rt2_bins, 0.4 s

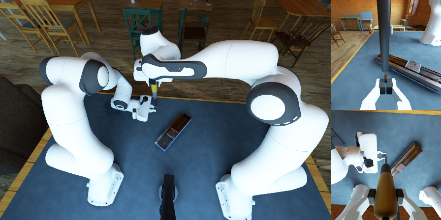R 481 123 354, -1 0 -100, 4 -100 0, 34. L 478 135 122, 0 -99 -15, -100 0 0, 2. Camera -87 7 904, 58 5 -81, 9 -100 0

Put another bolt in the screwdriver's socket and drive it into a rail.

0 128 128 128 128 128 128 255 129 127 136 128 128 128 255
